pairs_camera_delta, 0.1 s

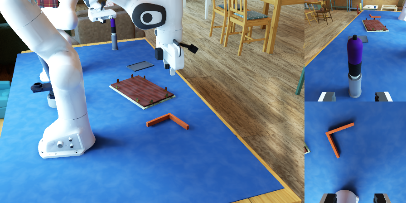R 65 -123 1163, 2 87 49, 29 46 -84, 46. L -324 -580 2220, 53 65 -54, -83 28 -48, 50. Camera 758, -2 -87 -49

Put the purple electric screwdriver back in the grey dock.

done
